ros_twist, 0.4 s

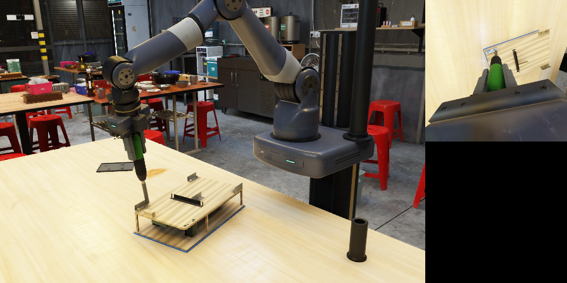R 583 -92 1009, -18 -14 -97, -93 -31 22, 30. Base. Camera 1016 822 1332, -57 -77 -29, -79 61 -3

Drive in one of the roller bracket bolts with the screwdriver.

twist: {linear: {x: 0.006, y: 0.000, z: -0.005}, angular: {x: -0.03, y: 0.05, z: 0.00}}
gripper: {position: 0.000}
cmd_vel: {linear: {x: 0.000, y: 0.000}, angular: {z: 0.000}}
